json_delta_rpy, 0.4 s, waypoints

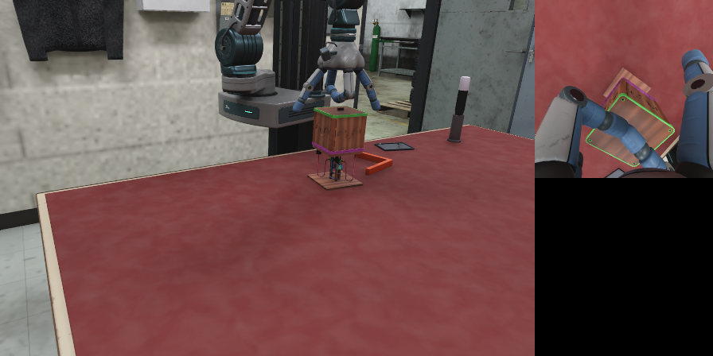R 221 475 972, 0 0 -100, -52 -86 0, 0, tips 0 -6 127, 105 0 152, 0 6 126, -105 0 152. Base. Camera 1063 1078 1169, -66 -66 -36, -71 70 2

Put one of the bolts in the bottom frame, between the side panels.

{"arm": {"position": {"x": -28.0, "y": -15.9, "z": -4.7}, "rotation": {"roll": 0.0, "pitch": -0.1, "yaw": 6.9}, "thumb": {"thumb_x": 0.0, "thumb_y": 0.9, "thumb_z": -0.9}, "index": {"index_x": -0.2, "index_y": 0.0, "index_z": 0.5}, "middle": {"middle_x": 0.0, "middle_y": -2.3, "middle_z": -2.3}, "ring": {"ring_x": 0.3, "ring_y": 0.0, "ring_z": 0.0}}}
